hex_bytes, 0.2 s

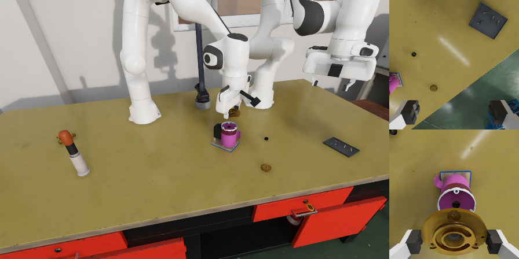R 139 384 693, 0 100 0, -62 0 -79, 71. L 480 272 660, 0 100 -1, 81 0 -59, 80. Camera 563, -2 56 83, 100 4 0

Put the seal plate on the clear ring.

7CF8198D97F97E47BC3C7801800800800800800000
